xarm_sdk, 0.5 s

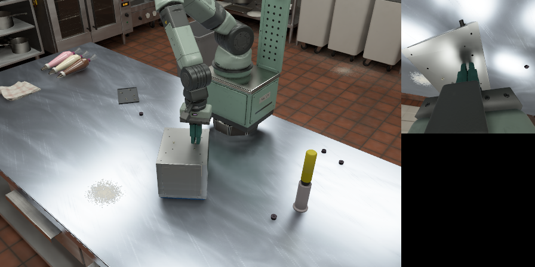R 369 104 164, 3 2 -100, -51 86 0, 6. Camera 1136 790 892, -62 -54 -57, -66 75 0
arm.set_servo_cartesian([369.4, 104.2, 163.9, 180.0, 1.8, -149.2])
arm.set_gripper_position(54)

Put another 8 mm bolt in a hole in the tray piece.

arm.set_servo_cartesian([369.1, 104.2, 162.9, 180.0, 1.9, -149.2])
arm.set_gripper_position(0)
